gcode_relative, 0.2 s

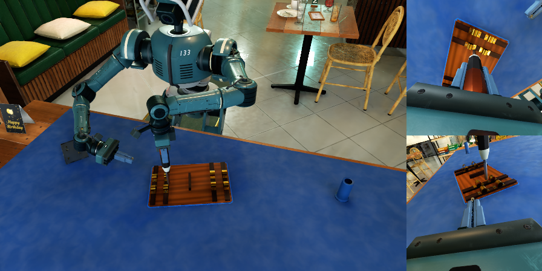R 490 -56 822, -9 95 -30, 99 10 3, 2. L 525 124 927, 0 0 -100, -88 -48 0, 30. Base. Camera 1201 518 1663, -72 -26 -64, -32 95 -3

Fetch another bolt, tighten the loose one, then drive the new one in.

T1 G91 G1 X0.0 Y0.0 Z0.0 A0.0 B0.0 C0.0 S0.0
T2 G91 G1 X0.2 Y0.2 Z0.4 A0.0 B0.0 C0.0 S0.0
